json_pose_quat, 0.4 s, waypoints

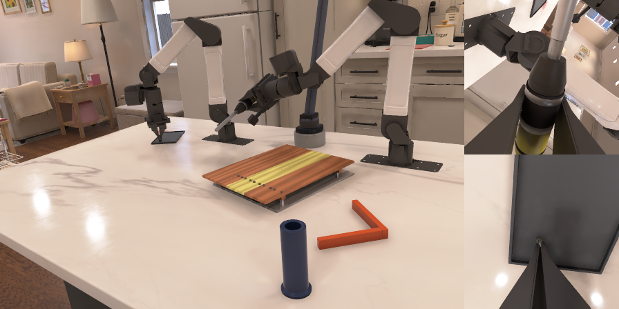R 178 -528 15, 0 0 -100, -78 62 0, 2. L 145 -143 159, -24 -93 -26, 30 -33 89, 31. Camera 1110 585 411, -73 -60 -32, -61 79 -10
{"right": {"position": [0.178, -0.528, 0.015], "rotation": [0.001, -0.435, 0.900, 0.002], "gripper": 0.002}, "left": {"position": [0.145, -0.143, 0.159], "rotation": [0.577, 0.792, 0.052, -0.192], "gripper": 0.031}}

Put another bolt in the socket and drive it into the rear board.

{"right": {"position": [0.188, -0.521, 0.034], "rotation": [0.012, -0.416, 0.909, 0.007], "gripper": 0.000}, "left": {"rotation": [0.577, 0.792, 0.052, -0.191], "gripper": 0.026}}
